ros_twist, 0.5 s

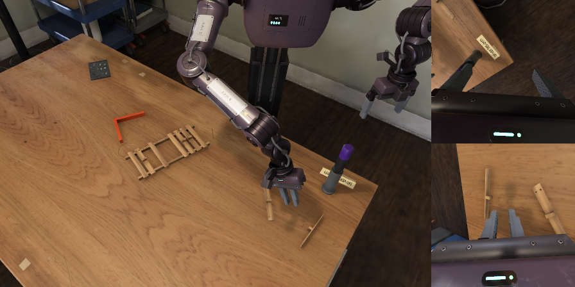R 605 15 94, 29 35 -89, -40 -80 -44, 20. L 398 283 293, 0 -1 -100, -24 97 -1, 110. Base. Camera 1144 -218 964, -66 -1 -75, -2 100 1

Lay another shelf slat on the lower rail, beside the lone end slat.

right_twist: {linear: {x: 0.036, y: 0.046, z: -0.015}, angular: {x: 0.77, y: 0.49, z: -1.41}}
right_gripper: {position: 0.020}
left_twist: {linear: {x: 0.004, y: 0.000, z: -0.001}, angular: {x: 0.00, y: 0.00, z: 0.00}}
left_gripper: {position: 0.110}
cmd_vel: {linear: {x: 0.000, y: 0.000}, angular: {z: 0.000}}
